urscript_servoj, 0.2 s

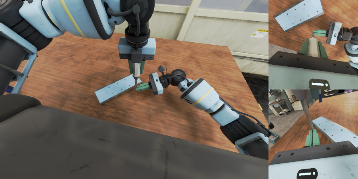R joints 78 23 -64 84 -55 62 -80, 453 54 848, -36 90 -24, 93 37 -1, 1. L joints 126 24 -82 106 -81 98 93, 451 65 988, 0 0 -100, 17 -99 0, 30. Torso joints 373. Base. Camera 193 15 1260, 51 12 -85, 22 -97 0
servoj([1.3697, 0.4065, -1.1192, 1.4690, -0.9535, 1.0771, -1.3888]) # right
rq_move(252) # right
servoj([2.2066, 0.4258, -1.4344, 1.8494, -1.4106, 1.7165, 1.6158]) # left
rq_move(186) # left
set_torso([0.373])
set_base([0.000, 0.000, 0.0000])

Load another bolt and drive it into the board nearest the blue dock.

servoj([1.3683, 0.4057, -1.1155, 1.4684, -0.9467, 1.0799, -1.3927]) # right
rq_move(255) # right
servoj([2.2028, 0.4270, -1.4382, 1.8539, -1.4168, 1.7122, 1.6164]) # left
rq_move(221) # left
